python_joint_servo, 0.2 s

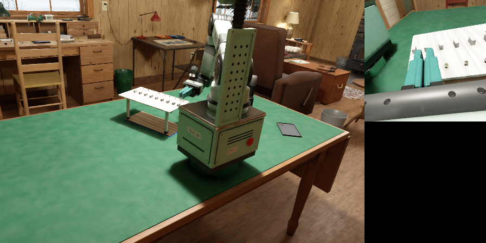R joints 35 67 3 94 37 95 12, 342 -88 924, -33 93 -15, 94 33 2, 6. Camera -661 738 1392, 69 -58 -42, -61 -79 8
arm.servo_j([0.608, 1.166, 0.050, 1.639, 0.637, 1.667, 0.213])
arm.gripper.move(0.006)

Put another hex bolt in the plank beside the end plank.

arm.servo_j([0.609, 1.172, 0.049, 1.638, 0.636, 1.663, 0.210])
arm.gripper.move(0.000)
